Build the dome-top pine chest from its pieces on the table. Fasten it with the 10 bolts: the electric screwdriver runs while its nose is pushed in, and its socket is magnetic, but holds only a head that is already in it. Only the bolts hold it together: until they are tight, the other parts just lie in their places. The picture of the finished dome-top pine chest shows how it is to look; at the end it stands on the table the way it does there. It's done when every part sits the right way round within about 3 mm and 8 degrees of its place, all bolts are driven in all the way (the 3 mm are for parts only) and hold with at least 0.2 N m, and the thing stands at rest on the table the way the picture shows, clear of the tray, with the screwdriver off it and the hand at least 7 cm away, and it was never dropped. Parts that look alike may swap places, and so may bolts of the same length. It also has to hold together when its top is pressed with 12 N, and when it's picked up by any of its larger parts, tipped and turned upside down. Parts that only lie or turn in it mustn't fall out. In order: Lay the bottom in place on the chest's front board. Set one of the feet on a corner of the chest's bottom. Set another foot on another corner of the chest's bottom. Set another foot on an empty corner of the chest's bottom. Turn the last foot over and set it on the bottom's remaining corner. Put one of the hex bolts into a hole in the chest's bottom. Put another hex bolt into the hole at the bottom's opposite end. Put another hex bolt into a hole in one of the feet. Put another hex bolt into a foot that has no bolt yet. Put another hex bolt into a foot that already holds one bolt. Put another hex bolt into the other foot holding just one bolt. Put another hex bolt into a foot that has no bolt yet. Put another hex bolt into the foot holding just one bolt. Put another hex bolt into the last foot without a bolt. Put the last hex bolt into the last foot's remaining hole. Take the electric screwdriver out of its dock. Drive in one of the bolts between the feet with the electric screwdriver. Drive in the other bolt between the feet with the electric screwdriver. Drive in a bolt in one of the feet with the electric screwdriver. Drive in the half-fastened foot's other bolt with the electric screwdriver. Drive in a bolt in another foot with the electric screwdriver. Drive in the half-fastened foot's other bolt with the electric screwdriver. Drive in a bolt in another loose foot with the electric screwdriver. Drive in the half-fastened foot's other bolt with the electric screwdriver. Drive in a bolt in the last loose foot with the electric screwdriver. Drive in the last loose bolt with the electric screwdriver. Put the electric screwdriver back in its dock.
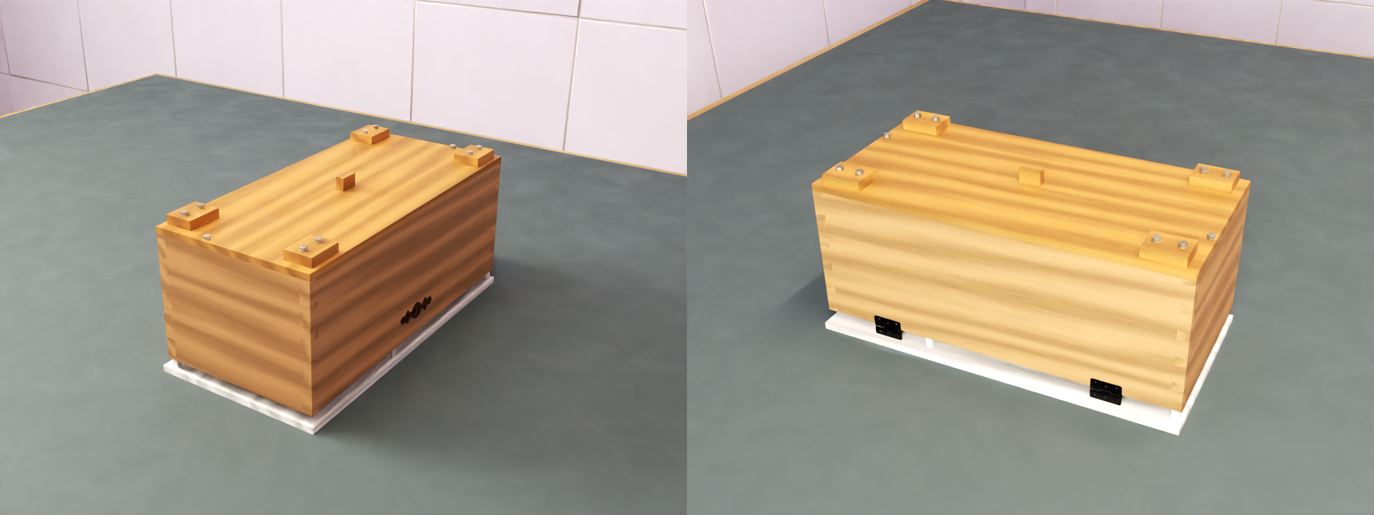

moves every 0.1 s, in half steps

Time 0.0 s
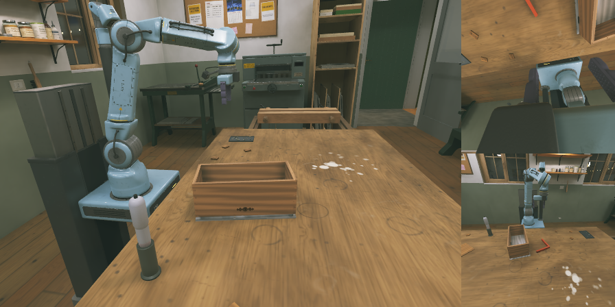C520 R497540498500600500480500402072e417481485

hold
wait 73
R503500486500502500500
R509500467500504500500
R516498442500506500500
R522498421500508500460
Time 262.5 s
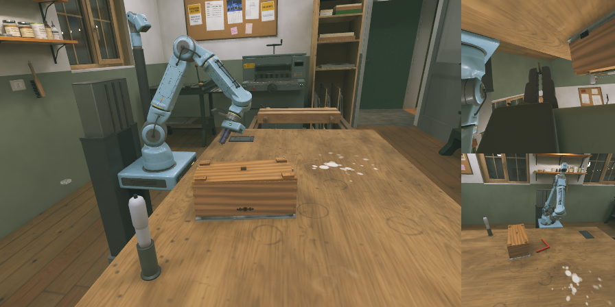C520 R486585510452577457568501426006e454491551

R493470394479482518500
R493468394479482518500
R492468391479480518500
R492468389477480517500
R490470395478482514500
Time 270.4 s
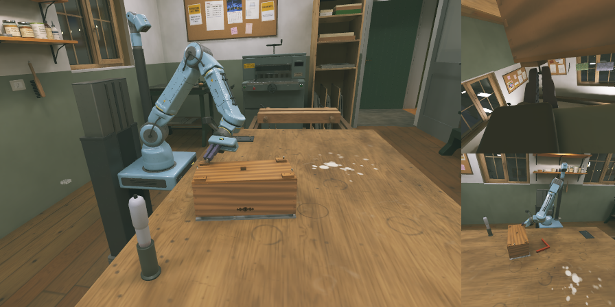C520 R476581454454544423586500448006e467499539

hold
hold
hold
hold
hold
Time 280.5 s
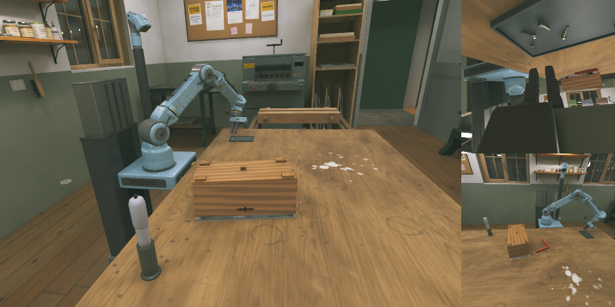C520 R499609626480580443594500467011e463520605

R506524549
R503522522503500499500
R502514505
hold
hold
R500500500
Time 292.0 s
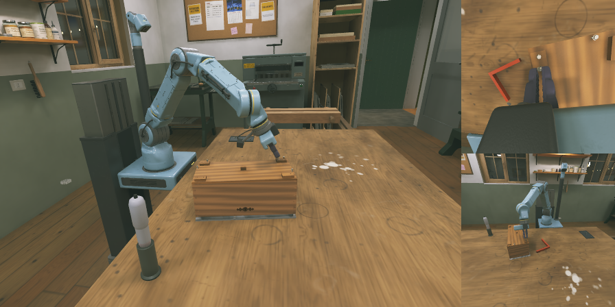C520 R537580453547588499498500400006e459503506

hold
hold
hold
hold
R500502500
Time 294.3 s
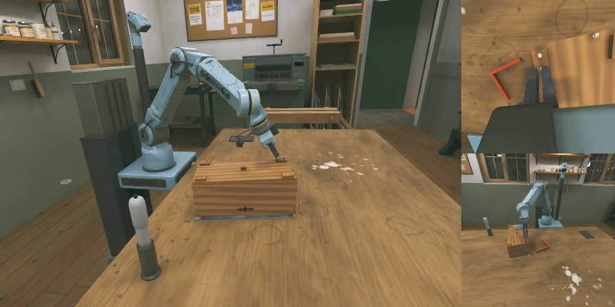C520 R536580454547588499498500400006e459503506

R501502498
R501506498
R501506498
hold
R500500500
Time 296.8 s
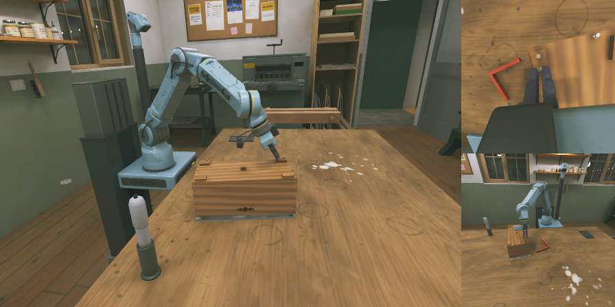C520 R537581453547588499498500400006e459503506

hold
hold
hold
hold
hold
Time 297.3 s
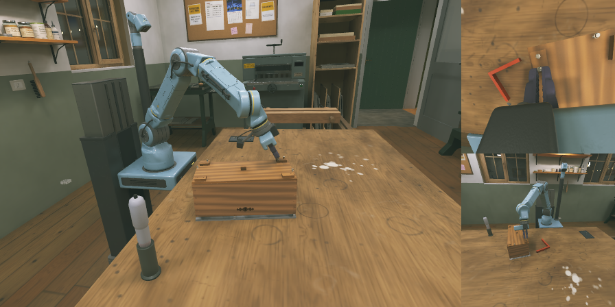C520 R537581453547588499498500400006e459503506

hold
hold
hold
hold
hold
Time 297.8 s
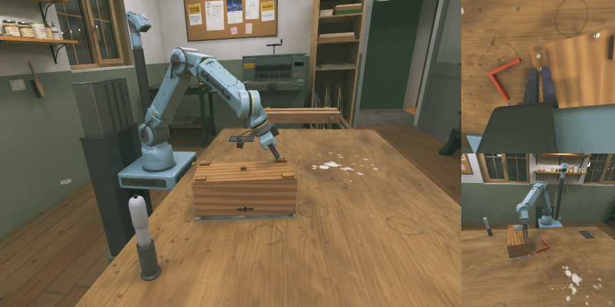C520 R537581453547588499498500400006e459503506

hold
R500502500
R500506500500500500505
hold
hold
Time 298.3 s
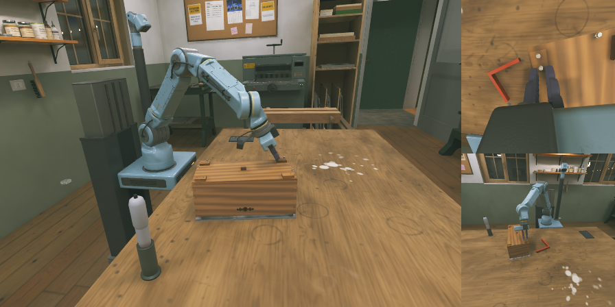C520 R537582453547588499498500400011e459503506

hold
hold
R499498502
R499496504
R499484508499502502500
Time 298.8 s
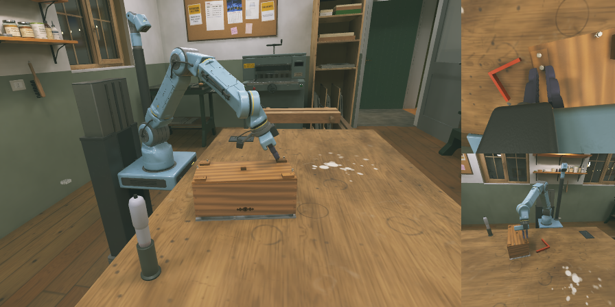C520 R536581454547588499498500400011e459503506

R497474514501506504500
R488484547502516513500
R480506582503528520500
R479520603504536525500
R476524604505538527500
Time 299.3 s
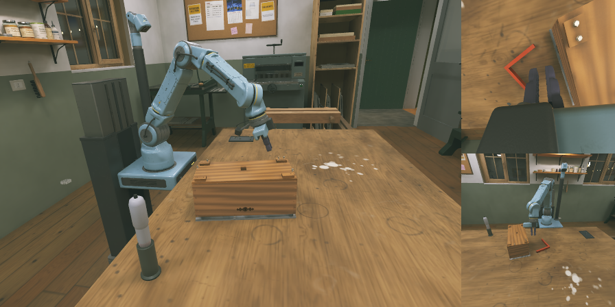C520 R532581472531595493475501403011e460497521

R477526607507538528500e521492590
R479526603510536527500
R483526604512536525500
R482524606513538524500
R479524607515538524500
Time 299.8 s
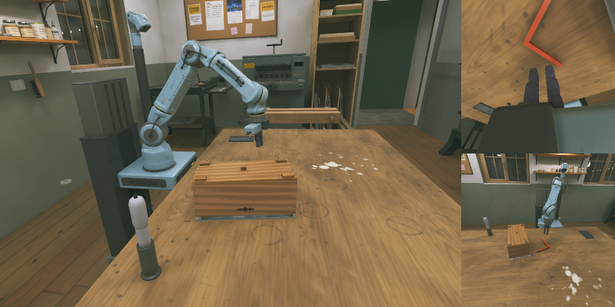C520 R527586498509599495446500416011e464496542

R477522607517536523500
R480520605518536521500
R482518606521536520500
R484520607521536518500
R483522609522538516500e506508536
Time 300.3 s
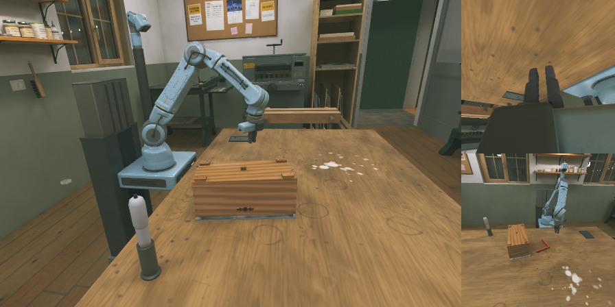C520 R522592527491599512421500439011e465497553

R481522610524538515500
R478522611524538515500
R478522611526536511500
R481524610526536509500
R481522608527538507500
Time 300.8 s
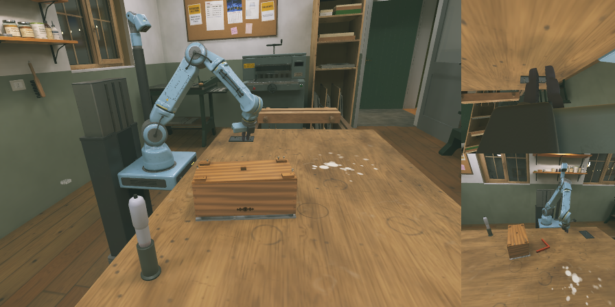C520 R516598559489591540403500474011e464498560

R482520606528538506500
R479520607528536504500e493500527
R481524608527536501500
R482524610528538499500
R485520609529538497500
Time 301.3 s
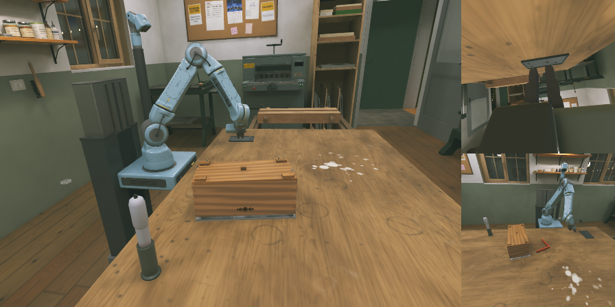C520 R510604589506577563400500510011e462498568

R487516604527536497500e493510544
R490514600525536494500
R492512595524534492500e490516558
R494512585522532491500
R495520564515524493500
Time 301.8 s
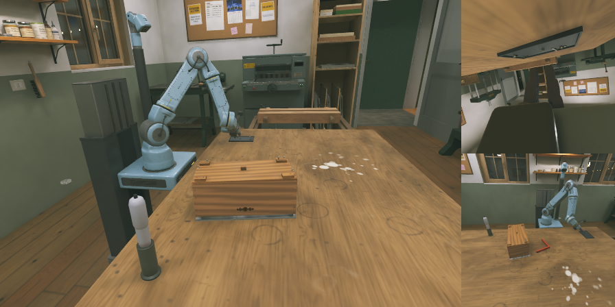C520 R508608612530562572407500538011e460502582

R497524533508512496500
R500520513
hold
hold
hold
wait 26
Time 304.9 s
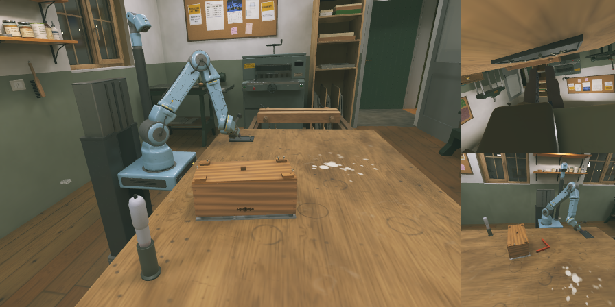C520 R508611617534559573410500543011e461505587

R503506510500502500500
R508512524
R513518534500504500500
R515518535
R512516527500502500500
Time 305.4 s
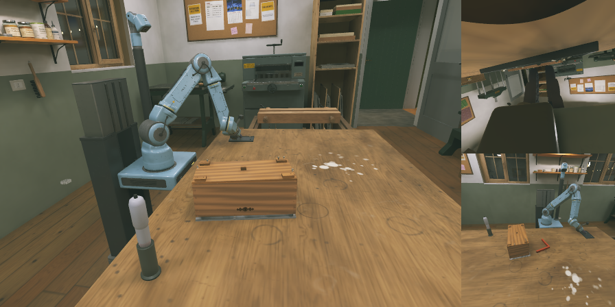C520 R511615624536559572411500545011e462509592

R509512512
R505510504
R504508501
R501506498
hold
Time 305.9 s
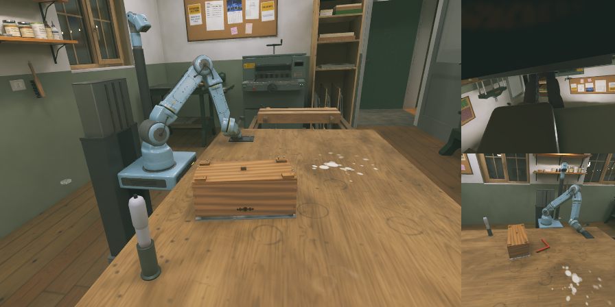C520 R512617625536559572411500545011e463511594

hold
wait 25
R501502498500502500494
R501502498500502500494
R501502498500500500493
hold
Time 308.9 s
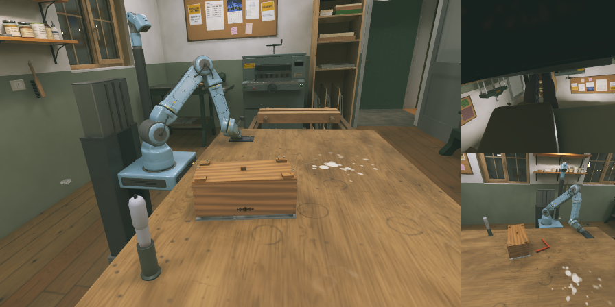C520 R512617625537559572411500546006e464511594

hold
hold
R501500498
R498484493497498501500
R491468482495496502500
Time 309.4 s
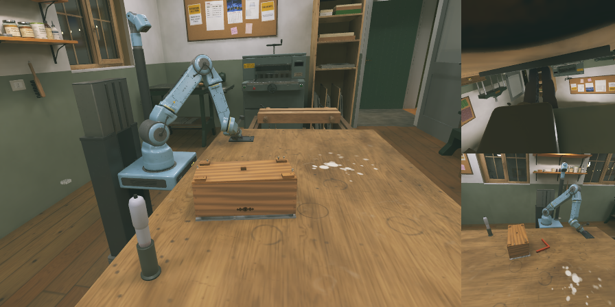C520 R511615624536560572410500545005e463510593

R483464452488488504500
R477472422482478509500
R474478404478474509500
R476480400476474508500
R474480398476474508500e483468447
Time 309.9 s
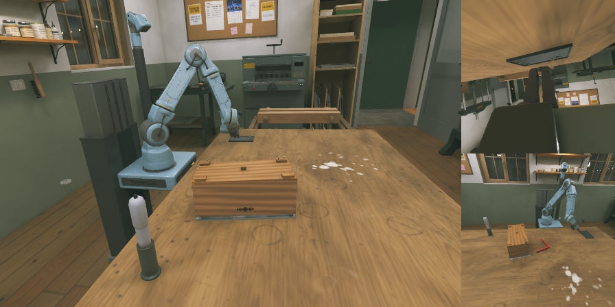C520 R506608604520572566404501528005e459499576

R469480394474474508500
R469478396475474506500
R471476396475474504500
R471474396473474503500
R471474396474474501500
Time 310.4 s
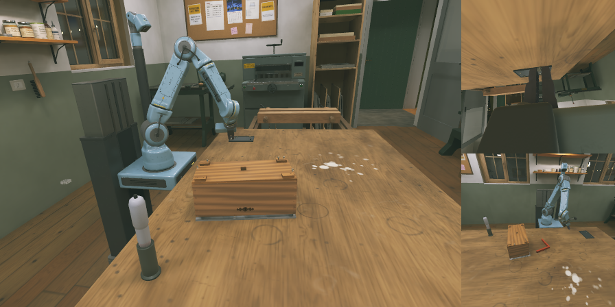C520 R497601573501588548400500501005e451491564

R473474395475474500500
R476476394475474500500
R474476393473474499500
R475478396473474497500e472486482
R478476399474474495500
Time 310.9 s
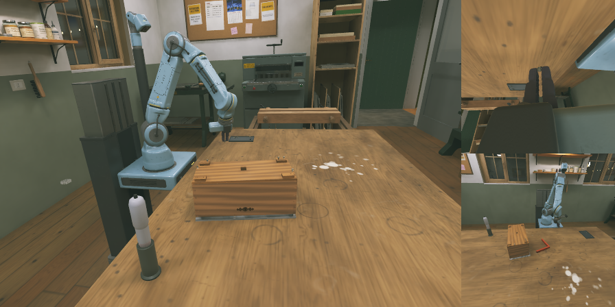C520 R490594544494597526403500477005e443486556

R482476400474472495500
R483478399475474493500
R482478394475474491500
R480476393476474489500
R480474395476474489500
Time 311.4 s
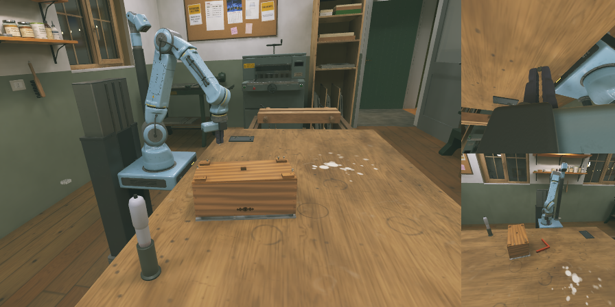C520 R485588516499600503411500454005e435483549

R477476397479474488500
R478476395479474488500
R481476398477474486500
R481474398478474484500
R479474397480474484500
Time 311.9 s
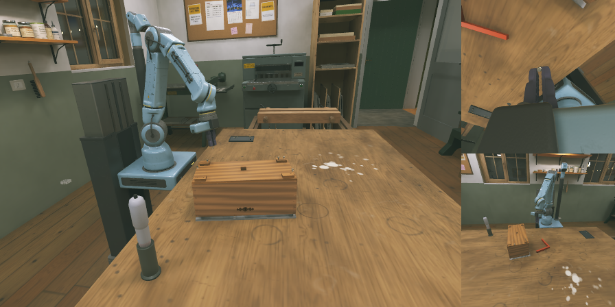C520 R479581488514598485426500433005e428481542

R481474398481474483500
R481472402483474483500
R481472409483476483500
R481476415485478482500
R480478417487480483500
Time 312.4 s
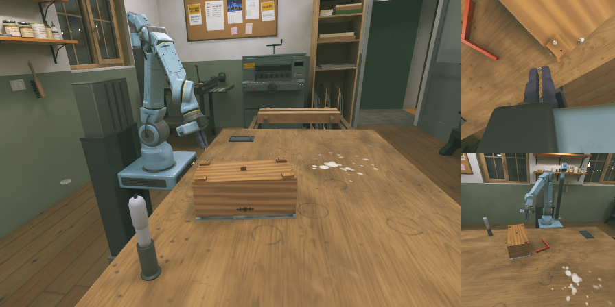C520 R474574463533591476443500418005e425481535

R485492435490484486500
R492508463494490492500
R497512484
hold
hold
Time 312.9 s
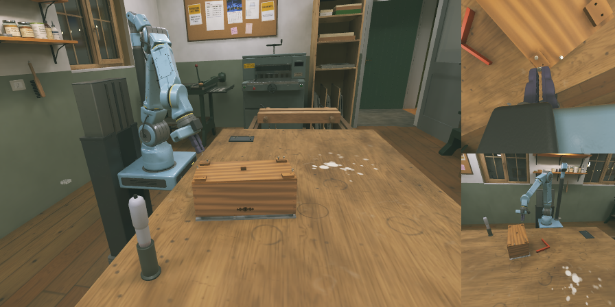C520 R473575455540588476448500415005e427482529

hold
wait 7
R500502500
R501514498505500498500
R499526496508500494500
R499526496506500494500
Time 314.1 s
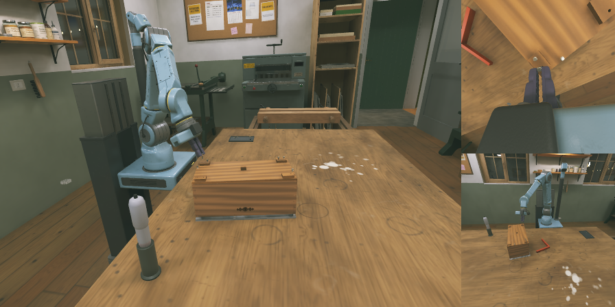C520 R473578455542588479448504415005e429483527

R500518500503500497500e516506491
R499510502
R502508501
R498504499
R500502500
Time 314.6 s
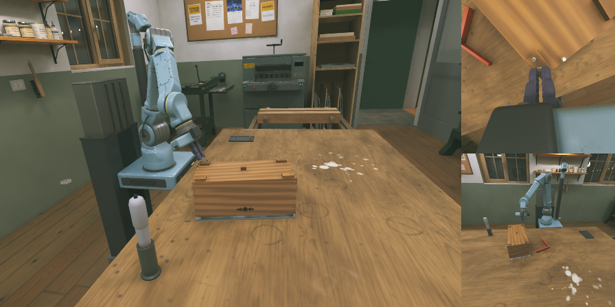C520 R473581455543588480448505415005e431484525

hold
hold
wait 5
R500500500
hold
R498498499
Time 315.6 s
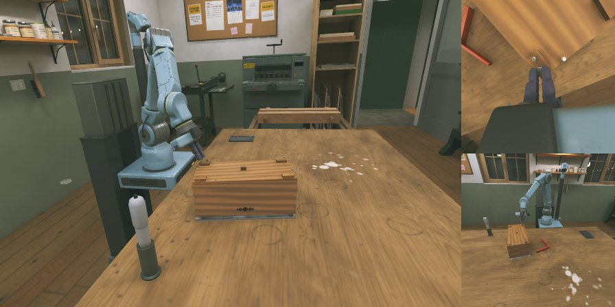C520 R473581455542588480448505415005e431484525

hold
R498502499
R500504500
hold
hold
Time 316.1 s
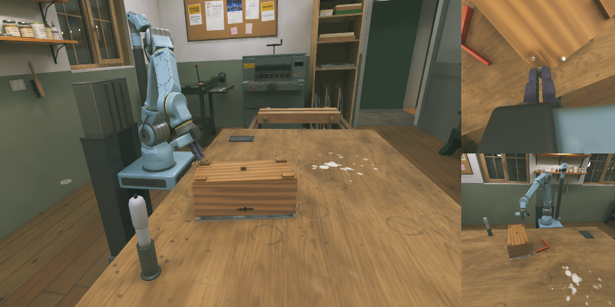C520 R472581455542588480448505415005e431484525

hold
hold
hold
R500502500
R500504500
R501504498
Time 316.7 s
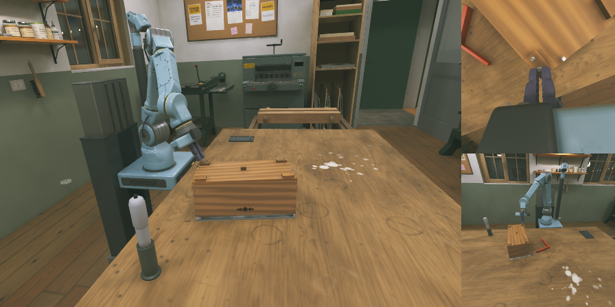C520 R472581455542588480448505415005e431484525

hold
hold
hold
hold
hold
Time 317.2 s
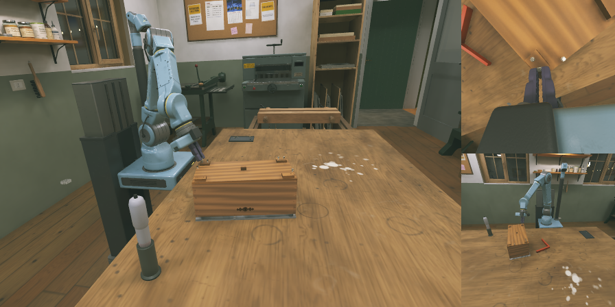C520 R472581455542588480448505415005e431484525

hold
hold
hold
hold
hold
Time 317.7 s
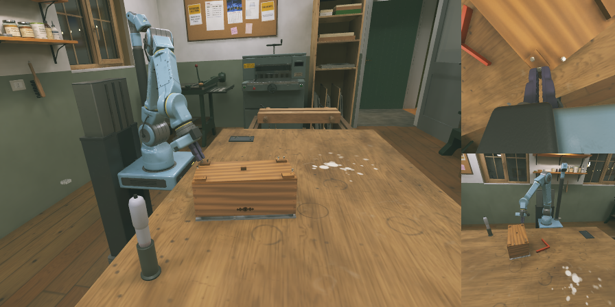C520 R472581455542588480448505415005e431484525

hold
hold
hold
hold
hold
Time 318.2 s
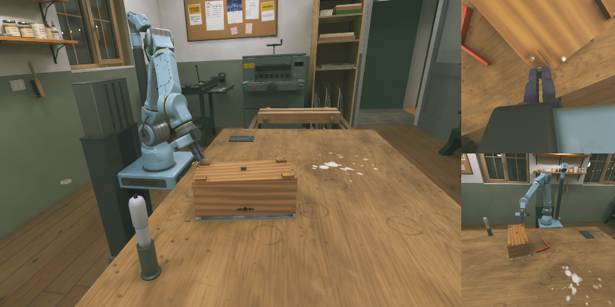C520 R472581455542588480448505415005e431484525

hold
hold
hold
hold
hold
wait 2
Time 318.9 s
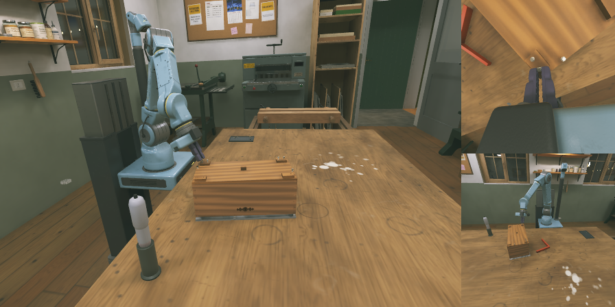C520 R472581455542588480448505415005e431484525

hold
hold
hold
R498500499500500500514
R498500499500500500505
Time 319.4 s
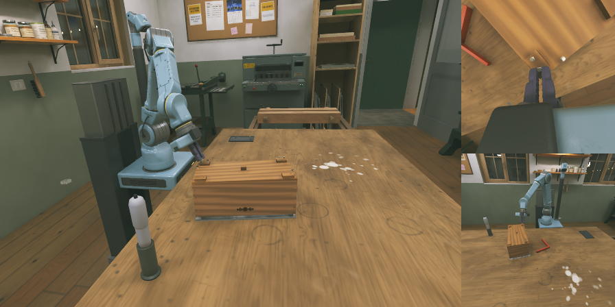C520 R472581455542588480448505415010e431484525

hold
hold
hold
R503500503
R504498506
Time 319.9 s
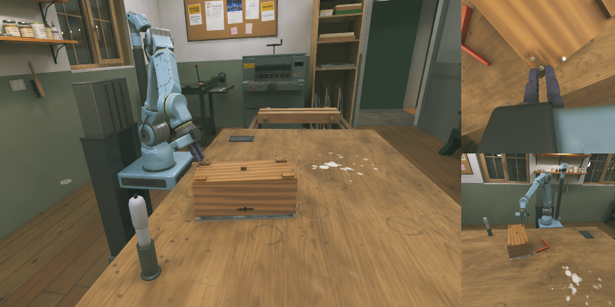C520 R473581455542588480448505415011e431484525

R502482507502498501500
R501470515503494503500
R511482548503478510500
R520504581507464515500
R523514597508456520500
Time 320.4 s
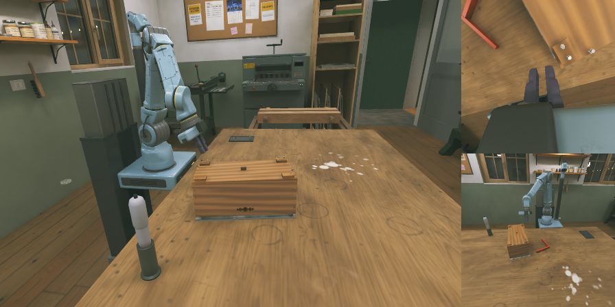C520 R475578465539591489461505408011e428482530

R522516599505454521500
R521518603505454523500
R520518600503456522500
R519520596501456522500
R521522598500454523500
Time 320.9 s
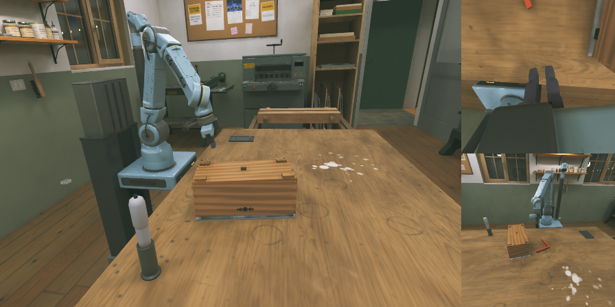C520 R481584495518598505507504400011e427481536

R523520597496456522500
R522518601495456521500
R522518601495456521500
R523518597493456521500
R522518595489456519500
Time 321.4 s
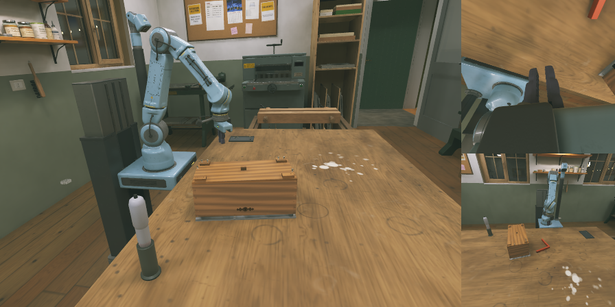C520 R487589522495600502546503411011e433482543

R519520596490456518500
R519518591488456517500
R518514587486456516500e534514548
R519514590485456514500
R521516592483454513500
